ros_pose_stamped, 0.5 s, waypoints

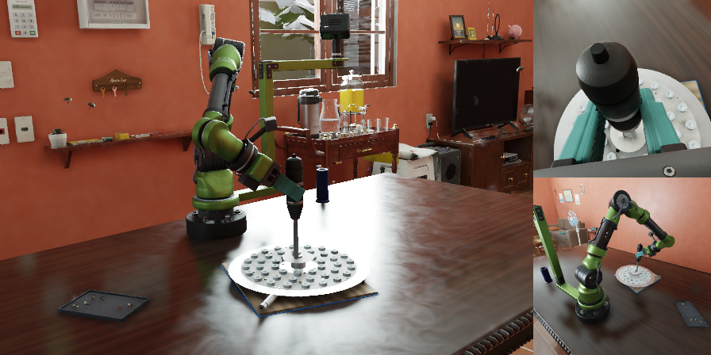R 403 -60 955, 22 76 -61, 96 -28 0, 37. Camera 1256 -786 1228, -77 60 -21, 62 79 -3
pose: {position: {x: 0.4034, y: -0.0597, z: 0.9547}, orientation: {x: -0.717, y: -0.541, z: -0.353, w: 0.264}}
gripper: {position: 0.0367}

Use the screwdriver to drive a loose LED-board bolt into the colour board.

pose: {position: {x: 0.4034, y: -0.0586, z: 0.9509}, orientation: {x: -0.717, y: -0.542, z: -0.352, w: 0.263}}
gripper: {position: 0.0000}
